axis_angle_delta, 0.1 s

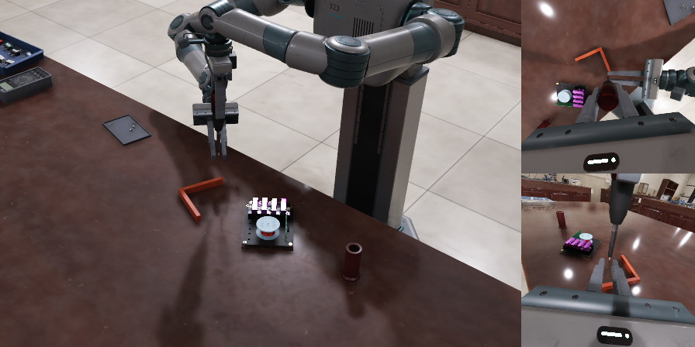R 535 -137 101, 65 67 -36, 72 -70 0, 18. L 544 -127 255, 0 -1 -100, -61 -80 0, 37. Base. Camera 1709 943 1217, -63 -50 -60, -63 77 2

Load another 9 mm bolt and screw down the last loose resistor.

right position: -0.2 -0.2 0.0; rotation: -0.92 -0.28 0.26 0.1
left position: 0.1 0.2 0.2; gripper: 2.8
base: 0.0 0.0 0.0
